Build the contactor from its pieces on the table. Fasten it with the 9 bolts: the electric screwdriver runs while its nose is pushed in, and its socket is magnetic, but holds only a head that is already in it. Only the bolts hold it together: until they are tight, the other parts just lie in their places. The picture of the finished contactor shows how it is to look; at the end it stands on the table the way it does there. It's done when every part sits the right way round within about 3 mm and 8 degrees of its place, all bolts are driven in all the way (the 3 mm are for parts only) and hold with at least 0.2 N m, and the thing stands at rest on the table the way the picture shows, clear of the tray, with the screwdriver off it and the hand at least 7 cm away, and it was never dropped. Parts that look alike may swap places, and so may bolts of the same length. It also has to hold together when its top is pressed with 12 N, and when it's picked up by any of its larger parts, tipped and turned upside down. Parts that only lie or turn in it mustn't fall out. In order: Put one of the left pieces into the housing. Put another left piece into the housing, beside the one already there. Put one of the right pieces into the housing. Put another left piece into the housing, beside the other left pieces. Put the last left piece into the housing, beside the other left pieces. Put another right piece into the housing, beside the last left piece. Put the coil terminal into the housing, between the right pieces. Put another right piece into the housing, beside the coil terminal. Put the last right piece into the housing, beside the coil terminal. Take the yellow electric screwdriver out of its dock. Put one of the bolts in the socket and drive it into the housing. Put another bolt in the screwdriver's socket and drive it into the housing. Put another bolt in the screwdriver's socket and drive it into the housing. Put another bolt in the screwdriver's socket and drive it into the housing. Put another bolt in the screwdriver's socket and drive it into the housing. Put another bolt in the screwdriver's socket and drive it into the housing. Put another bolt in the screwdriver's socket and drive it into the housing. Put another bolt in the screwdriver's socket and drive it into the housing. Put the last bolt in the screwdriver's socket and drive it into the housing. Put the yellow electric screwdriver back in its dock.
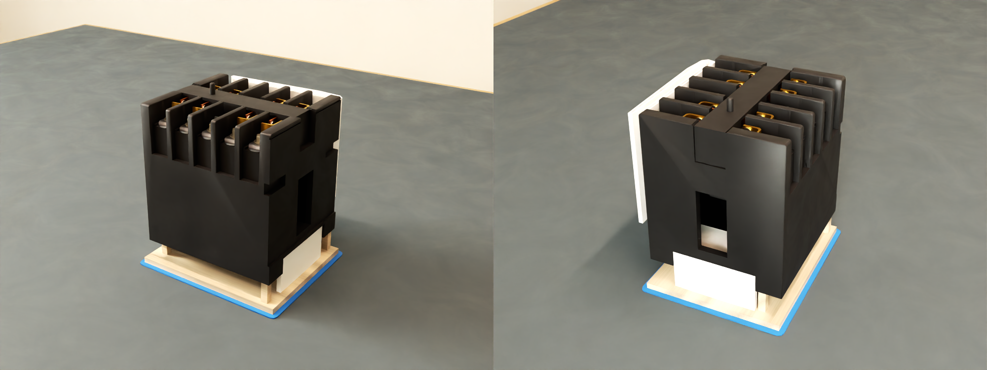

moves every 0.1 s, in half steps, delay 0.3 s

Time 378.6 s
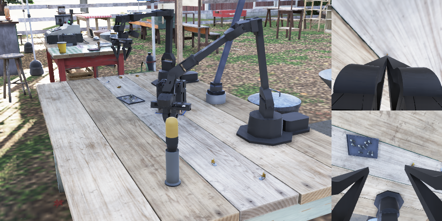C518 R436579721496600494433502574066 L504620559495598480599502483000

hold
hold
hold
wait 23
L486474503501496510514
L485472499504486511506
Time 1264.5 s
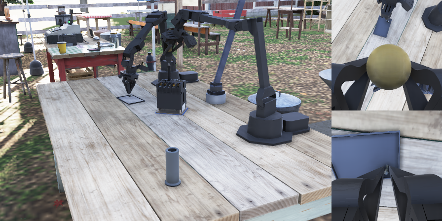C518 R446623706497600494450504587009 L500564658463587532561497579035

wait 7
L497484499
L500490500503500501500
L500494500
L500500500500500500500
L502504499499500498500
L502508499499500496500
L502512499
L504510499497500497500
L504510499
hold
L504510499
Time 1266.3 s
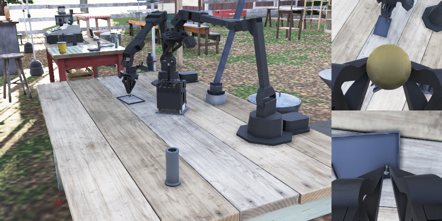C518 R446623706497600494450504587009 L499564658463587532561497579035

hold
hold
L504510499
hold
L504512499
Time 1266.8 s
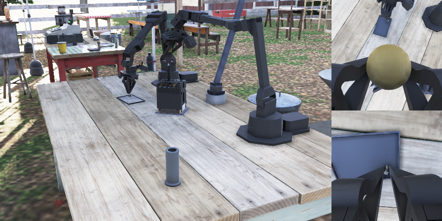C518 R446623705497600494450504587009 L499564658463587532561497579035

hold
hold
hold
hold
L502512499
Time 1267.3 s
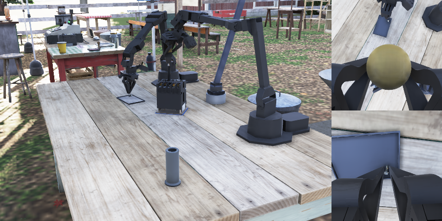C518 R446623705497600494450504587009 L499565658463587532561497579035

hold
L502512499497500497500
hold
L504510499
L504510499
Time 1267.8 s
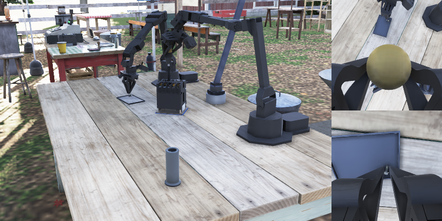C518 R446623705497600494450504587009 L499565658463587532561497579035

hold
hold
L504512499
hold
hold
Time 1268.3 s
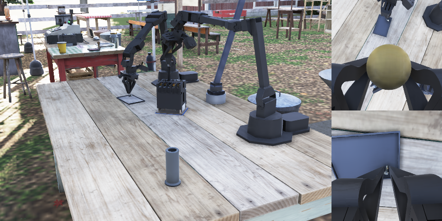C518 R446623705497600494450504587009 L499565658463587531561497579035

hold
L501510497
hold
hold
hold
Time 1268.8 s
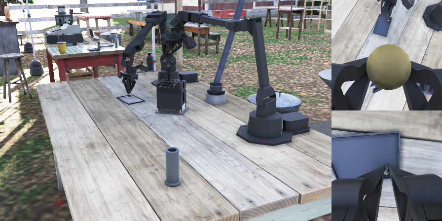C518 R446623705497600494450504587009 L499566658463588531561498579035

hold
hold
hold
hold
hold
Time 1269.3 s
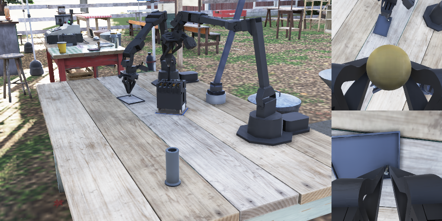C518 R446623705497600494450504587009 L499566658463588531561497579035

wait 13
L502506499
L502500499499502498500
L500492500500502500500
L498480501503502503500
L497472503506500504500
L497464503
L497454503
L497442503
L498428501
L500416500509498508500
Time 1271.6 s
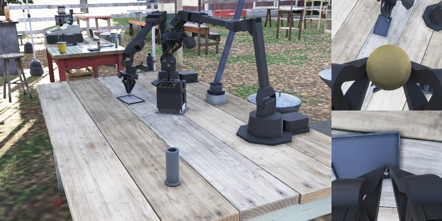C518 R446623705497600494450504587009 L499565658464588531561497579035

L500424500
L498442501
hold
hold
hold
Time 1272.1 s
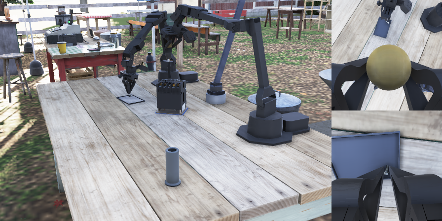C518 R446623705497600494450504587009 L499558658464588531561497579035

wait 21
R494492494496506501500
R496498495498516501500
R496506495498528501500
R497516497500536500500
R497522499500532500500
R499524498500520500500
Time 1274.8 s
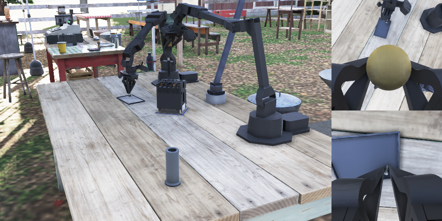C518 R446623705497600494454504589009 L499558658464588531561497579035

R501520497498510501500
R501514497
hold
R501504497498500501491
hold
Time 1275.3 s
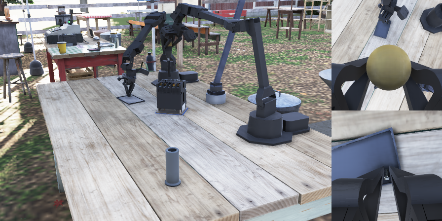C518 R446628705496600495470504595009 L499558658464588531561497579035

hold
hold
hold
hold
hold
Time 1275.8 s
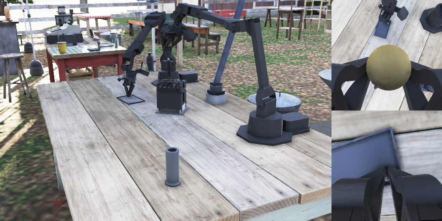C518 R445628706496600494470504595004 L499558658464588531561497579035

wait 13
R500492494496500501500
R496472489495500504500 L498470501
R499452485494492506500
R503434484495482510500
R515426482500458519500
R530430482507434527500
R542440482514412535500
R549448481520398540500
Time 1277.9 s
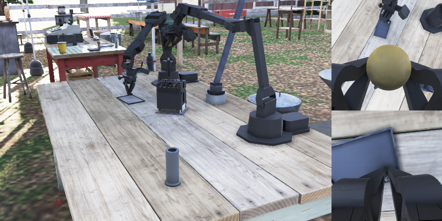C518 R447624706494600495463502593004 L499558658464588531561497579035

R552454485525392542500
R549454483527388544500
R547450478528388545500
R546446474527388548500
R549440471525390551500
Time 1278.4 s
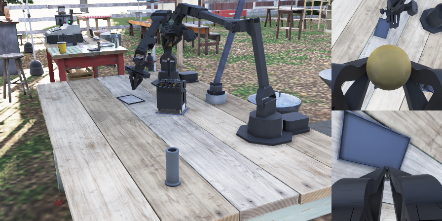C518 R456617703473596500416476549004 L499558658464588531561497579035

R552436468524390553500
R556434464525392555500
R560434459525392557500
R566438457526394559500
R574444456527396561500
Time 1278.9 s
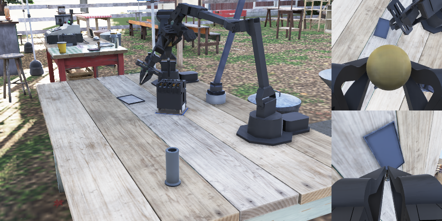C518 R466609698447584487420446474004 L499558658464588531561497579035

R584452455528398564500
R592460454529400566500
R604462457528400571500
R611464460527402573500 L499470503
R619464466525404574500 L504458507507502508500
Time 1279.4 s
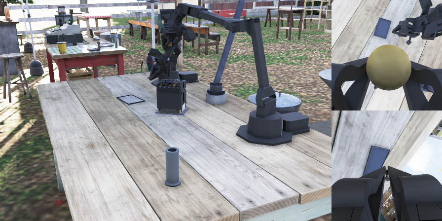C518 R481601690435565461484437424004 L499558658464588531561497579035

R627464470520408573500 L517442513510506509500
R631466477516412573500 L538430531510512511500
R634468484511416570500 L561424555508520512500
R623470484507424563500 L584416573510526511500
R607470479501436552500 L598410583510530511500
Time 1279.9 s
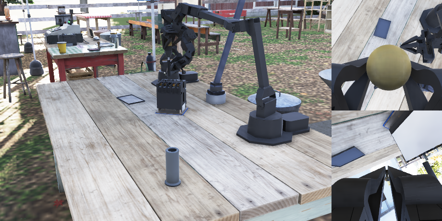C518 R504595684444544430560463429004 L500557659464587532562497578035

R572472469498454539500 L590414573510528511500
R535476459498472524500 L570426557510522509500
R508480455 L543442534
R494480456 L520454516
R491482467
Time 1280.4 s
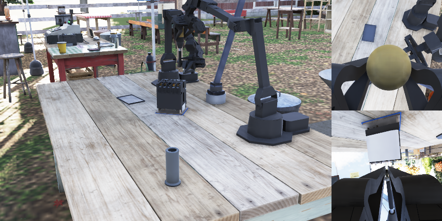C518 R522592680464532412591492460004 L516547673467586540574498567035

hold
hold
hold
hold
hold
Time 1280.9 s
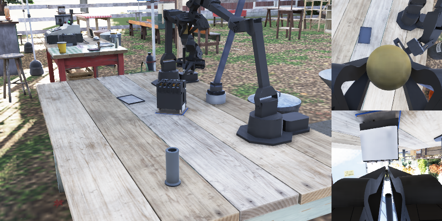C518 R521591676465531412592493461004 L518546675468585541576498565035

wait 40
R501484491
hold
hold
hold
hold
hold
hold
hold
hold
hold
hold
hold
hold
hold
hold
hold
hold
hold
hold
hold
hold
hold
hold
L504470499
L504478499506502504500
L504488499505502503500
L504500499503502501500
L502508499
L501506497501500502500
L502502499503500501500
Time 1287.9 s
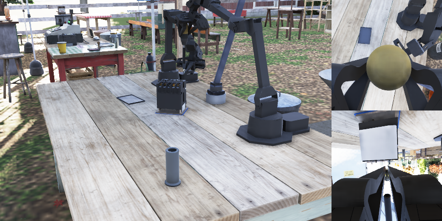C518 R521591675465531412592493461004 L518546676468586541576498565035

L500498500503500501500
L499500503503500501500
L499500503503500501500
L497498503
L499492503503500501500
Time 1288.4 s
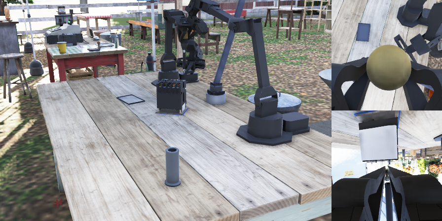C518 R521591675465531412592493461004 L518552676470587538576498565035

hold
hold
hold
hold
hold
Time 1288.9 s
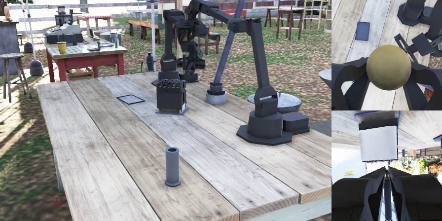C518 R521591675465531412592494462004 L518554676471588537576498565035

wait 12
R503482495494502494500 L502480499
R503482497492502490500 L503480501505500503500
L503484501
R501480497491502492500 L503488501504500501500
R501474496 L504492499503500501500
R501468496491502497500 L506496498502500499500
R500464494489500499500 L508504497499500498500
R502462493 L508508497499500496500
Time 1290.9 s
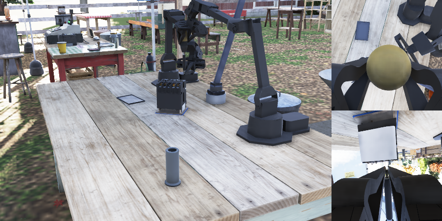C518 R521592675466532412591490461004 L518555676471588537576498565035

R502464493489500499500 L506504498499500498500
R502468493491500499500 L504498499502500499500
R501474496 L503492497503500501500
R501476496494500500500 L501490497
hold
